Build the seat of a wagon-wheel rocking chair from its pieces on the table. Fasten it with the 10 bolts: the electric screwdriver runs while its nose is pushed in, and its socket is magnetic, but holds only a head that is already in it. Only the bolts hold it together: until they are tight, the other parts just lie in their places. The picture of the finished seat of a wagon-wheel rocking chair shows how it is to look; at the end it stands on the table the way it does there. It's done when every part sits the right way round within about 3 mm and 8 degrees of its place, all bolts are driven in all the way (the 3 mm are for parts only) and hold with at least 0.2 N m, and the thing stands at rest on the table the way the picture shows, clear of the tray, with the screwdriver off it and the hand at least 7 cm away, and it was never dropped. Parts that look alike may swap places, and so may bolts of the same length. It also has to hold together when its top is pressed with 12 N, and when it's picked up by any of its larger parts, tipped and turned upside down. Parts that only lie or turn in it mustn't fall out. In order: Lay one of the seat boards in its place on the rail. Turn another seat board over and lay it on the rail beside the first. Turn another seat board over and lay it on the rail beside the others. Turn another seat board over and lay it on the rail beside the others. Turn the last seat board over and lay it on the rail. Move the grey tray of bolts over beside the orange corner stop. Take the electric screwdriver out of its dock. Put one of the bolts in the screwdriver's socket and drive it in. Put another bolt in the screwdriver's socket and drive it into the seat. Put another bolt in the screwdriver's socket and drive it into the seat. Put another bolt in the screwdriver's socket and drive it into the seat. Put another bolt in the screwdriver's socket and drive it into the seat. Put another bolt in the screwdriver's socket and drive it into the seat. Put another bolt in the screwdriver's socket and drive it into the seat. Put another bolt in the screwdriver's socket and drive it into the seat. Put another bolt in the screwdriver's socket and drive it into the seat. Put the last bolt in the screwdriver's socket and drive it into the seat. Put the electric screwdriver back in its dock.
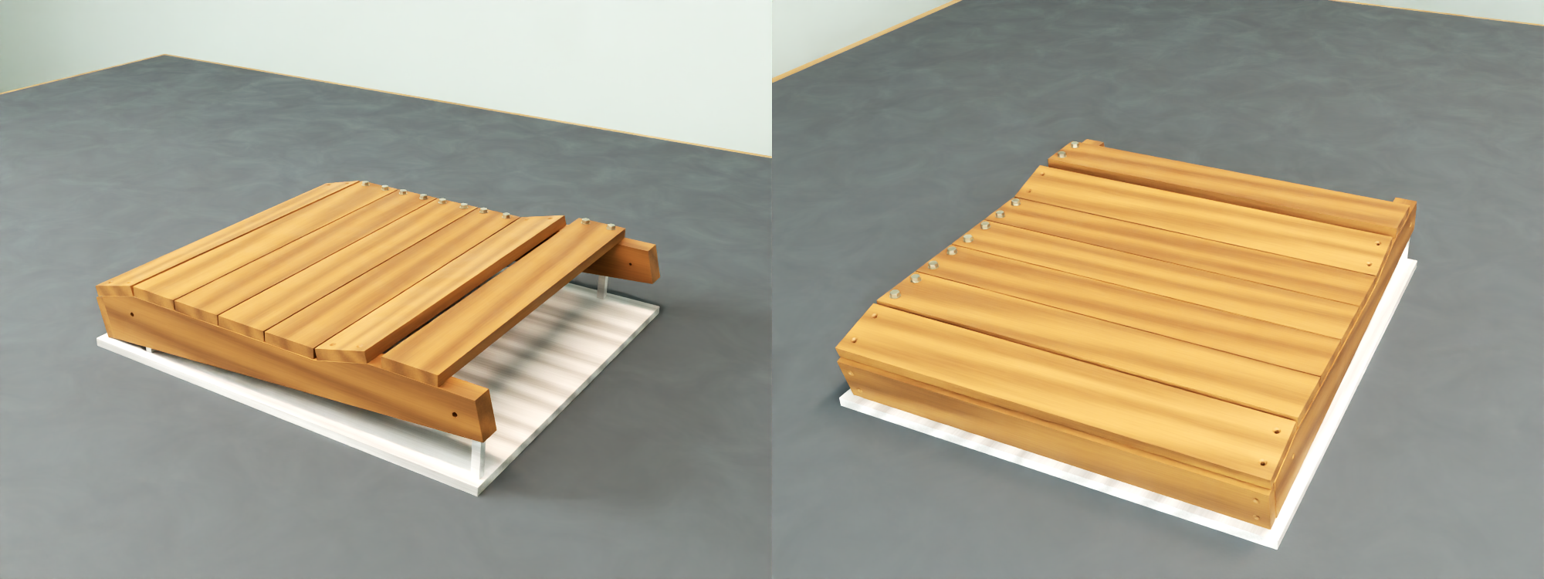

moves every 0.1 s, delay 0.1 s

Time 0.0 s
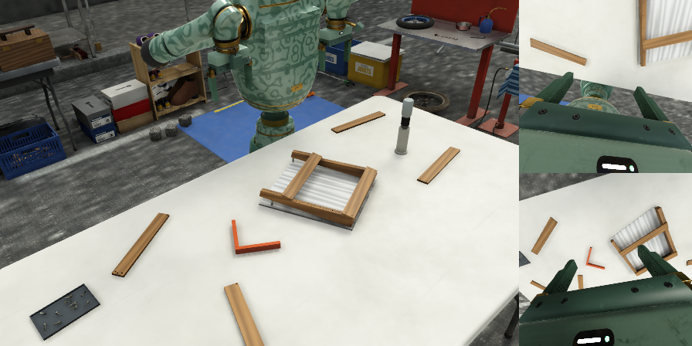C535 R473630542503600501578497562110e414606572 L558641613501600499423500436110e612575659

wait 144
R501500500 L502500501
R504499499 L506502501500502500500
R508499497 L513505502500504500460
R514500495 L523508504500506500500
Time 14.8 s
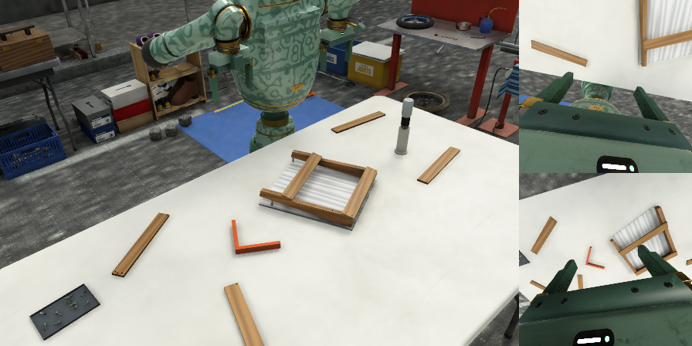C535 R474630542503600501578497562110e415606572 L559641613501600499421500438110e613575659

R519500493e516499489 L532512506500508500500
R520499493 L540515508500510500500
R518499494 L545516509500512500500
R513500495e510498493 L547517509500513500500e523528528
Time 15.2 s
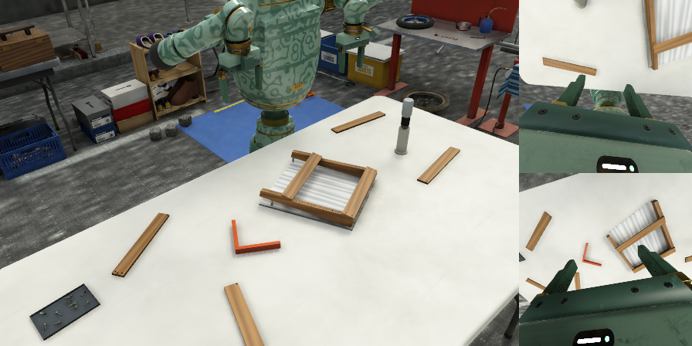C535 R482630539503600501578497562110e422607567 L575647615500600499414500449070e622582667

R507499497 L547517508500513499500
R502499499 L547518508500512499500
L546517508500512499500
L547517508500513499500
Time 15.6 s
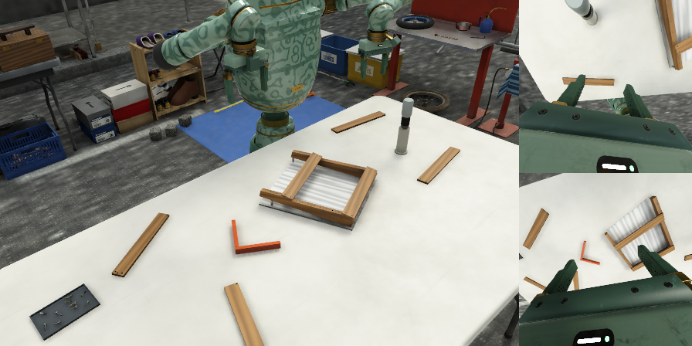C535 R485630537503600501578497562110e425606565 L596655618500600499406500467070e632594679

L548517508500513500500
L548518508500512500500
L547517508500512499500
L546517509500513499500
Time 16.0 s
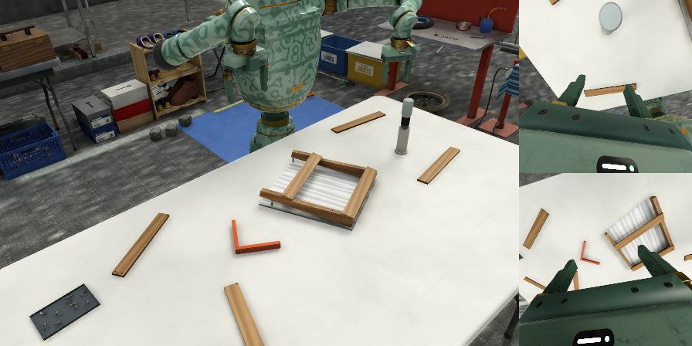C535 R485630537503600501578497562110e425606565 L617663621499600499401499486070e636603690

L547517509499513499500
L547517509499512499500
L547517508500512500500
L547518507500513500500
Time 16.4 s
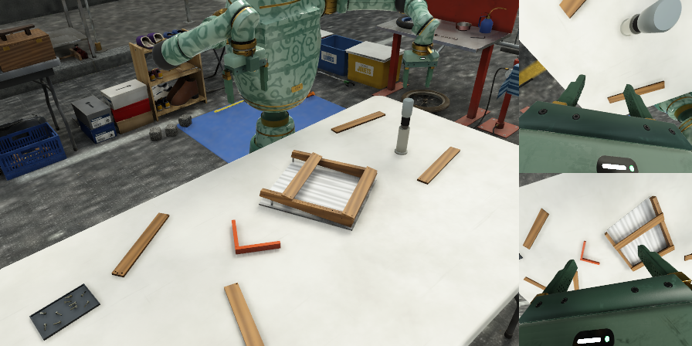C535 R485630537503600501578497562110e425606565 L638671624499600499400499506070e637610697

L547518507499513499500
L547517506499512499500
L547516506500512499500
L546516506499513499500
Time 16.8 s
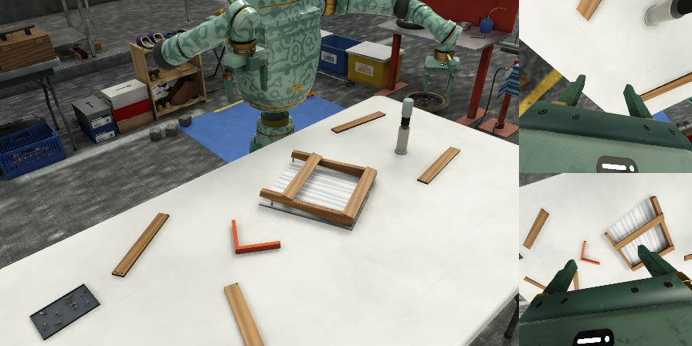C535 R485630537503600501578497562110e425606565 L659679627498600499403499525070e637616696

L544516506499512499500
L538514505499510499500
L530510503499508499500
L520505502500505498500
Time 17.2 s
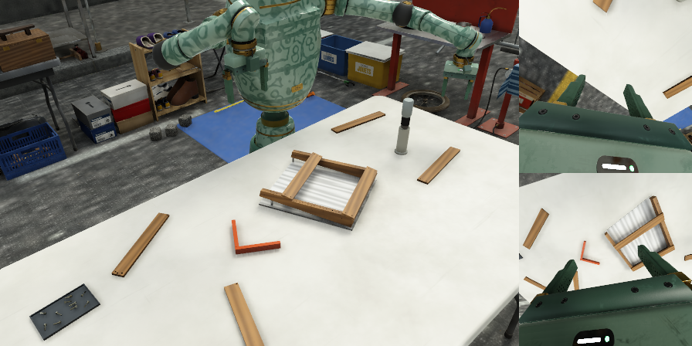C535 R485630537503600501578497562110e425606565 L677686630498600499409498541070e634620688

L511502500500503498500
L505500499
hold
hold
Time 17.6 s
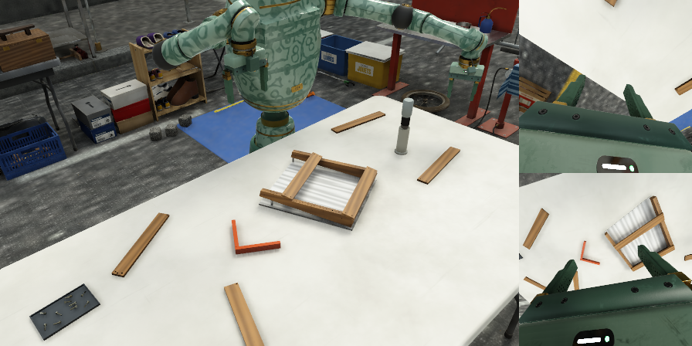C535 R485630537503600501578497562110e425606565 L681687630499600499411500545070e633621683

hold
hold
B500499496
B500498484
B501495467
